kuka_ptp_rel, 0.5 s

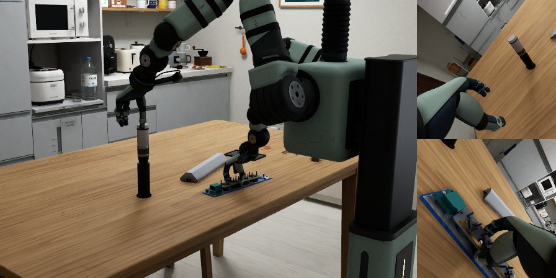R joints 109 13 28 113 36 39 2, 481 -170 776, 0 -7 -100, 100 -7 0, 33, tips 12 17 104, 20 62 105, 6 63 105, -8 36 47. L joints 161 -9 -32 125 -31 -4 -9, 469 292 1048, 0 0 -100, -100 -1 0, 55, tips 13 -6 104, 20 -73 105, 6 -73 105, -9 -34 55. Torso joints 714. Base. Camera -567 1207 1326, 63 -74 -23, -76 -65 1

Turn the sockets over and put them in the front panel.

R: GRIP(43.5)
R: SET_thumb({thumb_x 0.2, thumb_y -7.3, thumb_z 0.2})
R: SET_index({index_x 0.0, index_y 6.8, index_z 0.0})
R: SET_middle({middle_x 0.0, middle_y 6.2, middle_z 0.3})
L: GRIP(55.1)
